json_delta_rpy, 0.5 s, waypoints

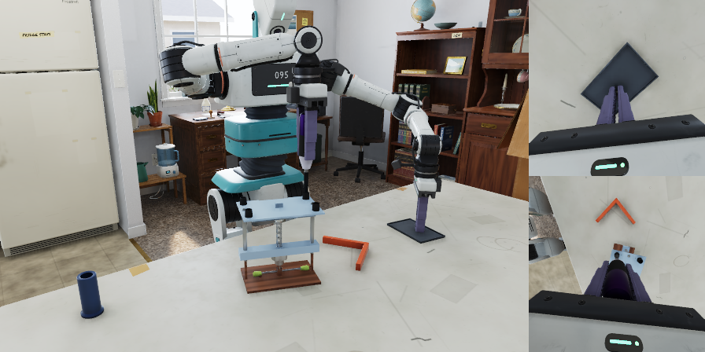R 484 -123 307, 0 0 -100, 98 -20 0, 37. L 484 298 17, 0 0 -100, -75 66 0, 6. Base. Camera 1287 -646 542, -85 43 -29, 46 89 -2

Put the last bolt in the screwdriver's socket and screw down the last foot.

{"right": {"position": {"x": 0.0, "y": 0.1, "z": -5.8}, "rotation": {"roll": 0.1, "pitch": 0.2, "yaw": 0.0}, "grip": 0.21}, "left": {"position": {"x": 0.7, "y": -0.3, "z": -2.2}, "grip": 0.17}, "base": {"forward": -0.1, "left": 0.0, "turn_left": 0.0}}
